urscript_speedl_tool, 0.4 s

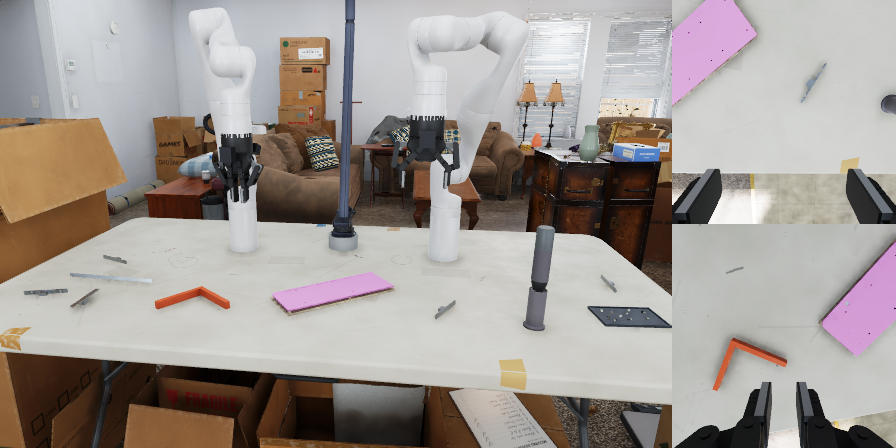R -240 264 1197, 0 100 0, 93 0 -36, 19. L 197 215 1079, 0 100 0, 99 0 -13, 85. Camera 542, 0 28 96, 100 0 0

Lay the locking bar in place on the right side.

speedl(in_tool([-0.022, -0.203, 0.095, 0.00, 0.00, 0.77]), a=5) # right
rq_move(196) # right
speedl(in_tool([0.000, 0.000, 0.000, 0.00, 0.00, 0.00]), a=5) # left
rq_move(0) # left
